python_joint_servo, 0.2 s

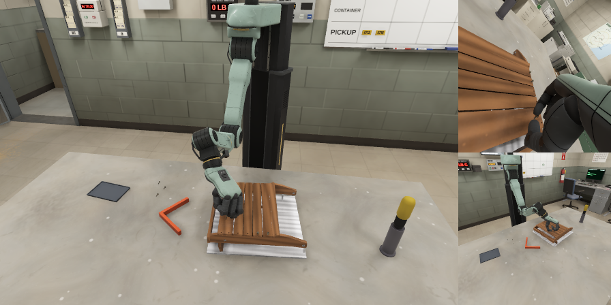R joints -25 31 91 27 -86 -57, 644 365 100, 29 5 -95, 10 99 9, 3, tips 22 41 129, 24 72 130, 8 52 90, -13 48 79. Torso joints 537. Base. Camera 1147 823 768, -64 -56 -53, -65 76 -1
arm.servo_j([-0.430, 0.542, 1.595, 0.474, -1.493, -0.998])
arm.gripper.move(0.003)
arm.move_thumb(0.022, 0.041, 0.129)
arm.move_index(0.024, 0.072, 0.130)
arm.move_middle(0.008, 0.052, 0.090)
arm.move_ring(-0.013, 0.048, 0.079)
torso.move(0.537)
base.move(0.000, 0.000, 0.000)

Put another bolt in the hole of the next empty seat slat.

arm.servo_j([-0.421, 0.557, 1.568, 0.479, -1.488, -1.009])
arm.move_thumb(0.022, 0.040, 0.129)
